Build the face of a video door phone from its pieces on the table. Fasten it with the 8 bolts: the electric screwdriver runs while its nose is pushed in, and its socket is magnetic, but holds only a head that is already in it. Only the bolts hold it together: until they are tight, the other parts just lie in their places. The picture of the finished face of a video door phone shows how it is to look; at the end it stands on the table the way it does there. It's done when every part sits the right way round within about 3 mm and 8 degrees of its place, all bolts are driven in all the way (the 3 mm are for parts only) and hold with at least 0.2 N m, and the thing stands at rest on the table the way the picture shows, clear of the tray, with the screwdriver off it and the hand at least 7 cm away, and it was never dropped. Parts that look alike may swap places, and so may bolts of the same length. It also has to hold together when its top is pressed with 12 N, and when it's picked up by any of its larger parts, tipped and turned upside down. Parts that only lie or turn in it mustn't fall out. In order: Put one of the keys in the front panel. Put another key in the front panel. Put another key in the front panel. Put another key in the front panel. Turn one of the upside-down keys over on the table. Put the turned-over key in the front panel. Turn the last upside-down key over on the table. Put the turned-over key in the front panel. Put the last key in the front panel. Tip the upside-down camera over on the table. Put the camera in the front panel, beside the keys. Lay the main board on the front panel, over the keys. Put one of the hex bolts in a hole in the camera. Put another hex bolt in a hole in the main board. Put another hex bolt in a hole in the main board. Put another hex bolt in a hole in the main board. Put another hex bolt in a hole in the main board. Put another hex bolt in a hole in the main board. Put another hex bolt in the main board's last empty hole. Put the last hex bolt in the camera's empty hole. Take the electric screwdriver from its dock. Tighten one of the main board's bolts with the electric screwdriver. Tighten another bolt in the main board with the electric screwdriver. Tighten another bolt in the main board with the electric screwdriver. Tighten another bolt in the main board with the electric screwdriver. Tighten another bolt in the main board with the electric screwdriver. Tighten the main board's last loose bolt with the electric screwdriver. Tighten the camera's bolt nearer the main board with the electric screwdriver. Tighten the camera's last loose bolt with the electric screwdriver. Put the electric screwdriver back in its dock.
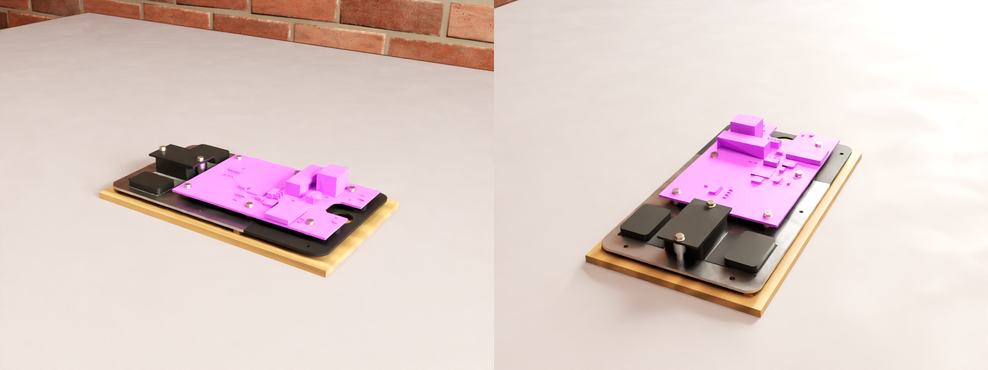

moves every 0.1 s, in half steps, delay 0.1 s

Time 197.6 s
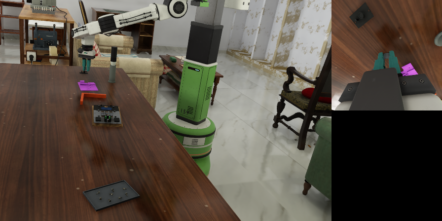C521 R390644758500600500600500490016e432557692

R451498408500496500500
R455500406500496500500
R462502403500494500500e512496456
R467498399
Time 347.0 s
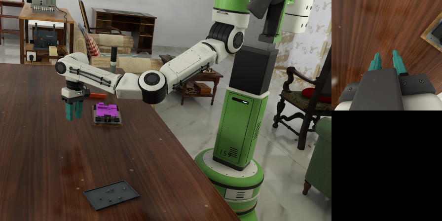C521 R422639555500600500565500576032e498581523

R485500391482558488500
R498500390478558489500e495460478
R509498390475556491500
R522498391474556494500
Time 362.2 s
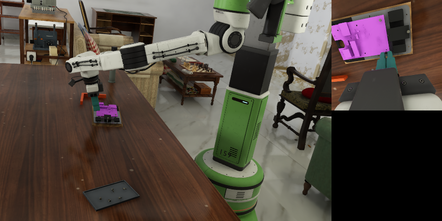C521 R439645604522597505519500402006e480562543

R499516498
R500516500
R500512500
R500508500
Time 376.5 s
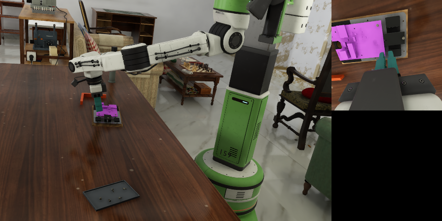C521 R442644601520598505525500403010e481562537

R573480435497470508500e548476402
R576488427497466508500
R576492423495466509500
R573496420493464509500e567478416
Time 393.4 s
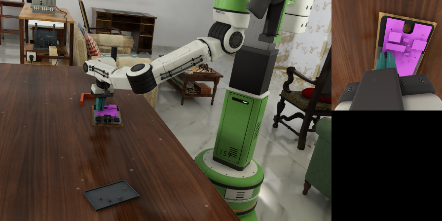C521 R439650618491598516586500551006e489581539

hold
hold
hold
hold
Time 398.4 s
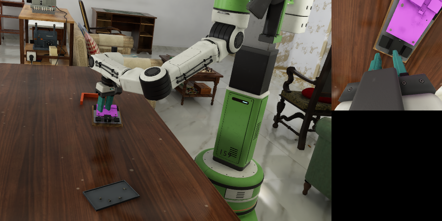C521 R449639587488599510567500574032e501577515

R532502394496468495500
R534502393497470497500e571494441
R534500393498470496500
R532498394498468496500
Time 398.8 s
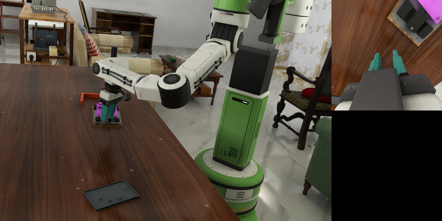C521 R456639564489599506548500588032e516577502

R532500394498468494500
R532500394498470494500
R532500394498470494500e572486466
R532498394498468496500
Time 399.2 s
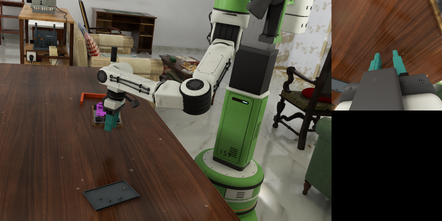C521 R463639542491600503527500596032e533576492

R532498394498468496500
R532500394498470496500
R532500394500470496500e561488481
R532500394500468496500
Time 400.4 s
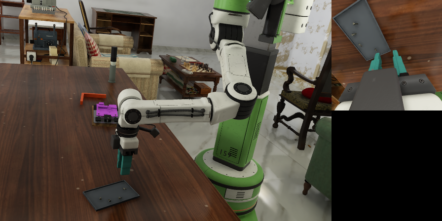C521 R484644476499600500461499592032e565573485

R511528463499488498500
R507516480
R501506493
hold
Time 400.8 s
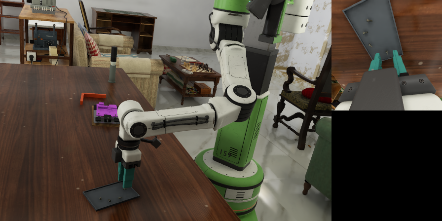C521 R486649470500600500455500589032e566575486

hold
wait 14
R500500500500500500480
R500502500
R500506500
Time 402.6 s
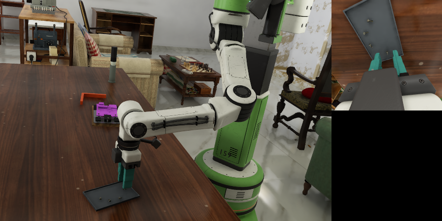C521 R486650470500600500455500589032e566575486

R501512502e498500501
R501514502
R500512500500498500500
R498512501
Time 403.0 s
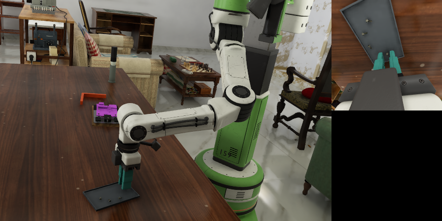C521 R486652470500600500455500589013e565575486

R500510500
R501510502
R502508499
R500506500
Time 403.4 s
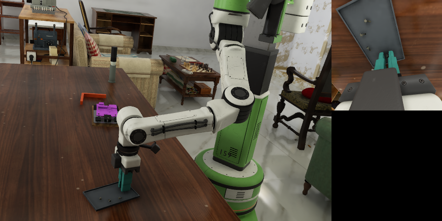C521 R486655470500600500454500589012e565577487

R500504500
hold
hold
R500500500
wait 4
R500502500
hold
hold
hold
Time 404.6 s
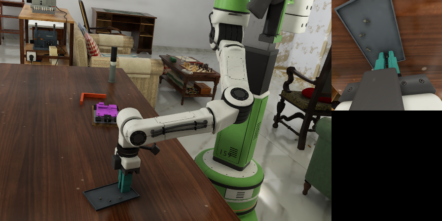C521 R486655470500600500454500589012e565577487

hold
hold
hold
hold
R500502500500500500488
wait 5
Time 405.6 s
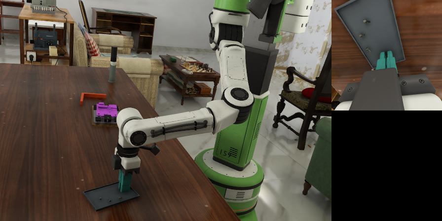C521 R486655470500600500454500589006e565577487

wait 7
R500500500
R500498500
R500492500500504500500
R500488500500510500500
R500490500500518500500
R500494500500526500500
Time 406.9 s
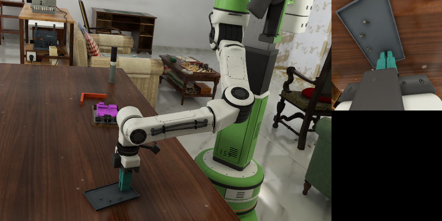C521 R486654470500600500459500591006e565577487

R501496502500532500500
R501496502500536500500
R500498500500536500500e498488494
R500498500500536500500
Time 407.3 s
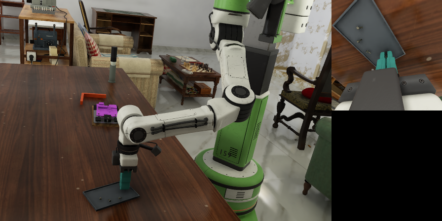C521 R486653470500600500482500598006e565576486

R500500500500538500500
R500498500500538500500
R500498500500536500500
R500498500500536500500
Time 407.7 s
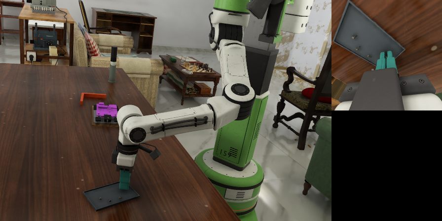C521 R486653470500600500509500600006e564574485

R500500500500536500500
R500500500500536500500e498490494
R500500500500536500500
R500498500500536500500
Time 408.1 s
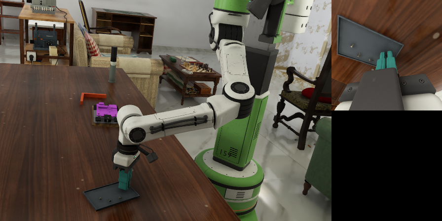C521 R486653470500600500536500593006e564572485

R501498502500536500500
R501500502500536500500
R500500500500536500500
R500500500500534500500
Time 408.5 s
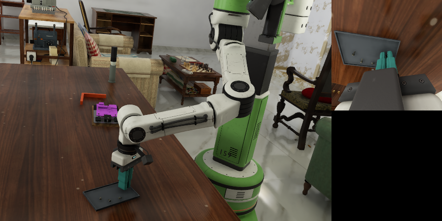C521 R486653470500600500559500581006e564571484

R500502500500530500500e497492499
R500504500500522500500
R499506498500512500500
R500508500
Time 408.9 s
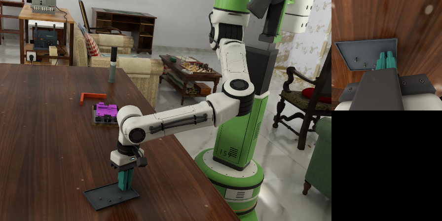C521 R486654469501600500574500568006e564570484

R501506502
R501506502
hold
hold
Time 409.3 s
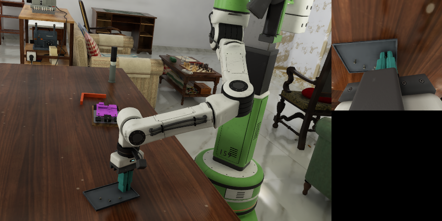C521 R486655470501600500574500567006e563571484

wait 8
R500500500500502500515
R500500500500502500506
hold
hold
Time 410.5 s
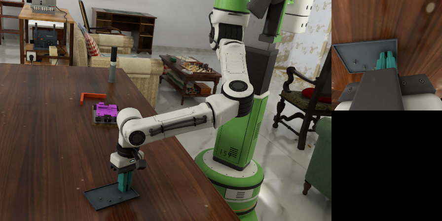C521 R486655469501600500575500566006e563571484

hold
hold
R500498500
R500492500
R500486500
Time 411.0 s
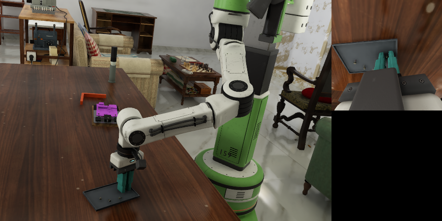C521 R486655469501600500575500566012e563571484

R500480500494500496500
R500478500487500490500
R500476500480500482500
R502478499472500475520
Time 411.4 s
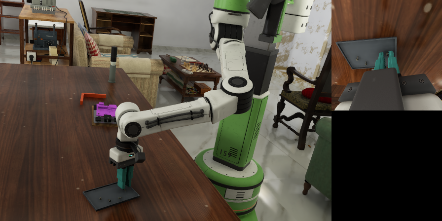C521 R486651469505600494575500566012e562568483

R499482498462500466500e419458497
R502486499458500461500
R502488499455500460500
R504490498455498460500
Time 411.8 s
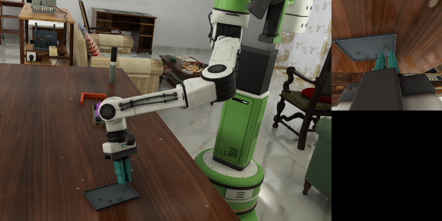C521 R486648469529590468575499567012e547561482

R501494497455500458500
R501494497455500460500e396510547
R500496500461500464500
R500496500469500472500
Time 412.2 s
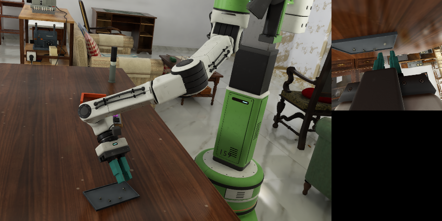C521 R487646468552564443574499567023e526561490

R501498502477500481500
R503498501486500486500
R502500499493500494500
R500500500
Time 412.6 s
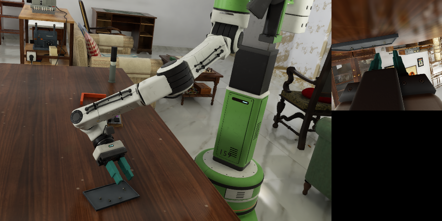C521 R487645468560547435574499567032e515564497

R500500500500500500500
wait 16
R500498500500500500480
R500500500
R500504500500502500500
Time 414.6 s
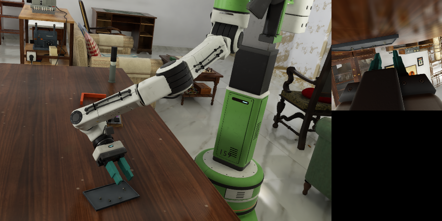C521 R487646468560547435574499567032e515565497

R500508500500504500500
R502512499500504500500
R502514499500504500500
R502514499500504500500
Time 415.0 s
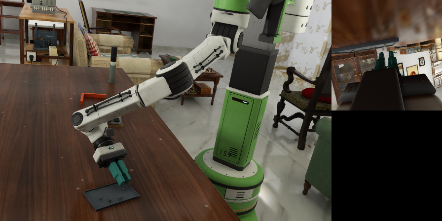C521 R487647468558547434575499566012e515566497

R500512500500504500500
R500510500
R500510500
R500508500
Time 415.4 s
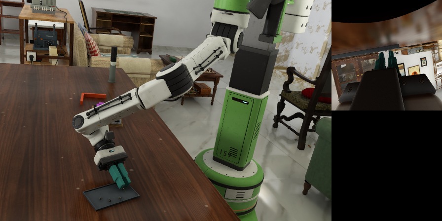C521 R487650468557547432577499564012e515567498

R500506500
R500506500
hold
hold
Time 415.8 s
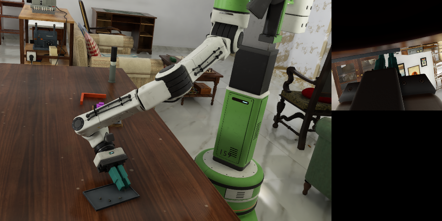C521 R487652468557547432577499564012e515569499

hold
hold
hold
R501502502500500500488
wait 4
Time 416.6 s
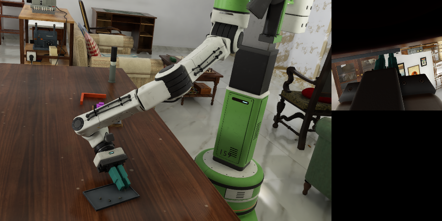C521 R487652468557546432577499564010e514569499

hold
hold
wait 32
R502498499
R502494499
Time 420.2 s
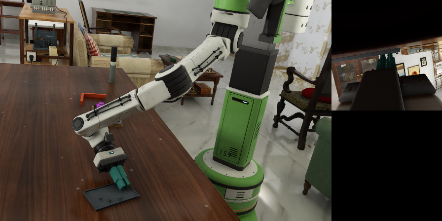C521 R487652468557546432577499564006e514569499

R500482504501498502500
R495472513504494505500
R492462527510488509500
R488456544515480515500e506464482
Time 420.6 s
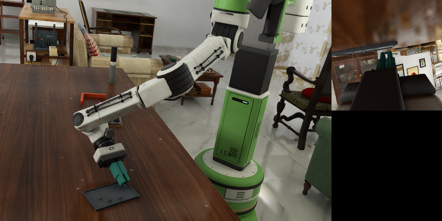C521 R486648470557550435575500566006e516567497

R484456565519470520500e497456488
R475462582521462526500e491452493
R472474594523458529500e491458495
R471486603522454532500
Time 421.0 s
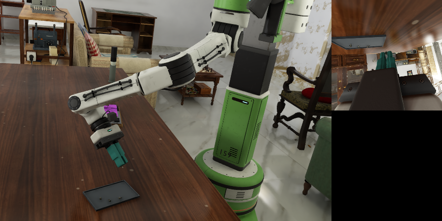C521 R482639484560567456559501581006e516558495

R470494605519452535500e516506491
R469500608516452534500
R469500608512452534500
R468502611509450533500e519530494
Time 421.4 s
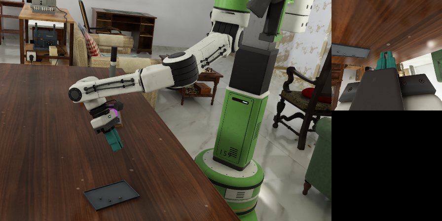C521 R476638507551585485528501596006e518557493

R468502611505450533500
R467502609504452531500
R468500606501452528500
R470500605498452527500e495524513
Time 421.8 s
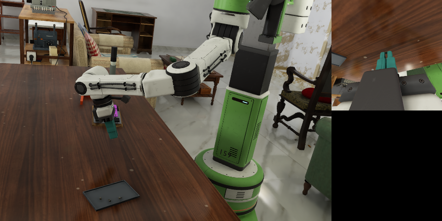C521 R469639527534594500497501600006e521564493

R470500605495452524500
R470498605494454522500
R470500605495454519500
R471500603492454518500e453516539
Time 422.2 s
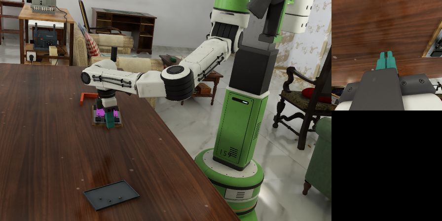C521 R462639552514599506459501591006e518569497

R470500601491454515500
R470498601490456513500
R471498598490456513500
R471500598489456511500e437508574
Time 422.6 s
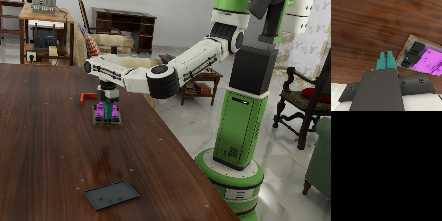C521 R455639574502600501431501573006e506572507

R471500598490454508500
R471500598490454508500
R471500597490456508500e442502595
R471500597492456506500
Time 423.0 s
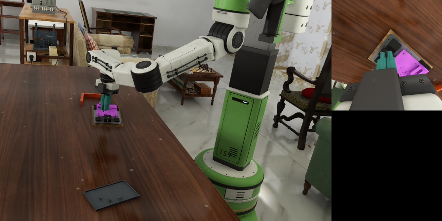C521 R449639595497600493411500546006e493574525

R472500596491456504500
R473500598491456504500
R472502596491458504500e465490619
R472508596490458502500
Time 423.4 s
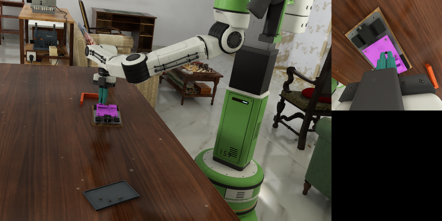C521 R442639615498599485401500515006e482574548

R476512588492460501500
R479518576494466500500
R482516557494474502500
R486512540496482502500
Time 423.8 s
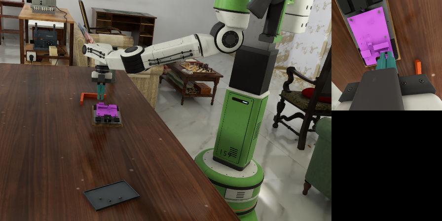C521 R437642633504598479401501488006e478572573

R489508522498490501500
R495504509
hold
hold
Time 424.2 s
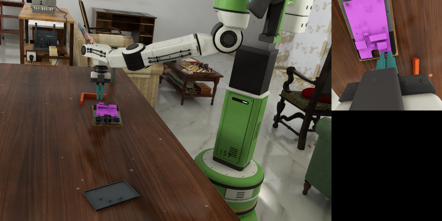C521 R436644637504597478402500481006e479572583

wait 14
R500500500
R500504500
R500510500
R500514500
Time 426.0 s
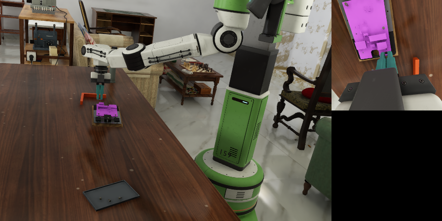C521 R436644637504597478402500481006e479572583

R501516502
R503518501
R502516499
R500510496
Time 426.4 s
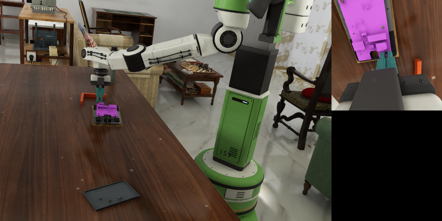C521 R436648637504597478402500481006e479573584

R500504496
R501502497
R500504500
R500504500
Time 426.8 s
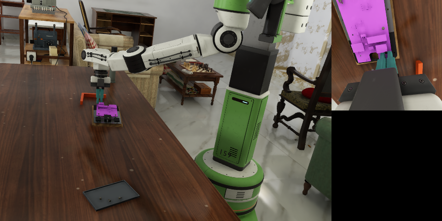C521 R436649636504597478402500481006e480574583

R500504500
hold
R500502500
hold
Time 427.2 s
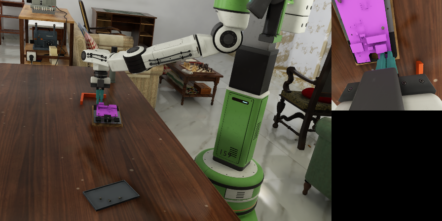C521 R436650636504597478402500481006e480574584

hold
hold
hold
hold
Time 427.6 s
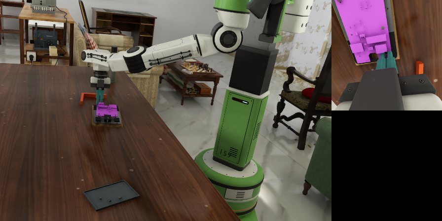C521 R436650636504597478402500481006e480575584

hold
R497500499
R497498497
hold
